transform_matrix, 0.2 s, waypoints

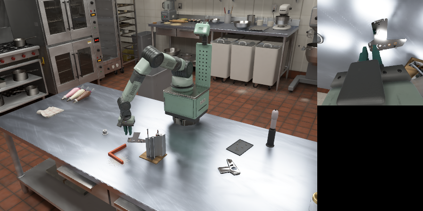R 433 -168 56, -14 -8 -99, -45 90 -1, 16. Camera 1507 891 947, -72 -54 -43, -59 81 -4
matrix: -0.885 -0.445 -0.139 0.433 -0.438 0.895 -0.082 -0.168 0.161 -0.011 -0.987 0.056; gripper: 0.016

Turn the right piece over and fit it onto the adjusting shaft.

matrix: -0.889 -0.437 -0.138 0.429 -0.430 0.899 -0.081 -0.171 0.159 -0.013 -0.987 0.035
